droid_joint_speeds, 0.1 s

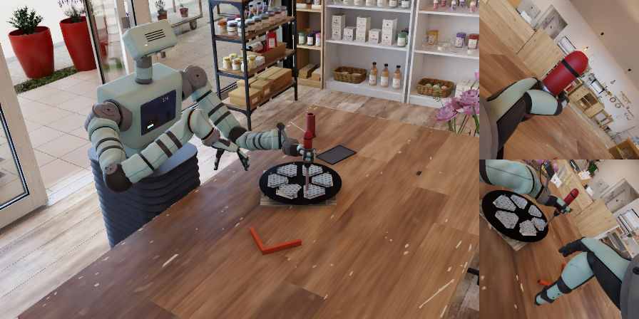R joints 71 49 -36 110 94 -101 60, 542 -100 217, 1 0 -100, 82 57 1, 81, tips 13 -11 103, 18 87 105, 3 89 105. L joints 48 12 -7 81 33 -29 96, 723 76 206, 50 -86 4, -86 -50 10, 0, tips 30 -53 86, 17 -31 58, 4 -31 57. Torso joints 184. Base. Camera 1442 -1170 1007, -55 68 -48, 80 60 -7

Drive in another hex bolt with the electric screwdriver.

[0.00, 0.00, 0.00, 0.00, 0.00, 0.00, 0.00, 0.00, 0.000, 0.000, 0.000, 0.000, 0.000, 0.000, 0.000, 0.000, 0.000, 0.00, 0.00, 0.00, 0.00, 0.00, 0.00, 0.00, 1.00, 0.000, 0.000, 0.000, 0.000, 0.000, 0.000, 0.000, 0.000, 0.000, 0.000, 0.000, 0.000, 0.00]
